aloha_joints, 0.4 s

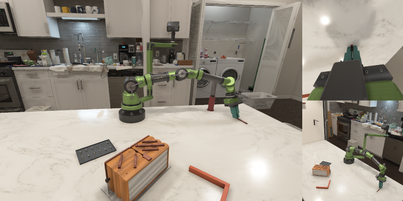R joints -47 74 -19 31 -15 72 -119, 527 406 18, 33 -1 -94, 59 78 20, 7. Camera 634 -599 417, -59 74 -33, 78 62 0
[-0.822, 1.300, -0.337, 0.546, -0.259, 1.259, -2.079, 0.08]

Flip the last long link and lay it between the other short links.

[-0.823, 1.280, -0.343, 0.552, -0.266, 1.283, -2.075, 0.00]
